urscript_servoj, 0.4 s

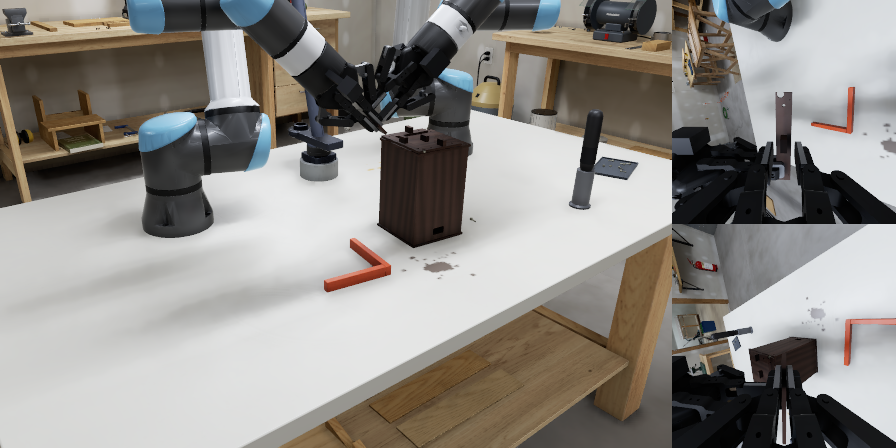R joints -18 -19 125 102 45 -5, 466 -232 287, 18 68 -71, -18 -68 -71, 4. L joints 32 17 93 128 47 -156, 439 -176 298, -18 -69 -70, 19 67 -72, 24. Camera 1212 -871 544, -72 55 -42, 61 79 0
servoj([-0.3154, -0.3399, 2.1753, 1.7816, 0.7888, -0.0790]) # right
rq_move(242) # right
servoj([0.5672, 0.2924, 1.6298, 2.2310, 0.8200, -2.7201]) # left
rq_move(184) # left

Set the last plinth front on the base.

servoj([-0.3164, -0.3401, 2.1753, 1.7802, 0.7880, -0.0804]) # right
rq_move(255) # right
servoj([0.5803, 0.3093, 1.6368, 2.2737, 0.8196, -2.7010]) # left
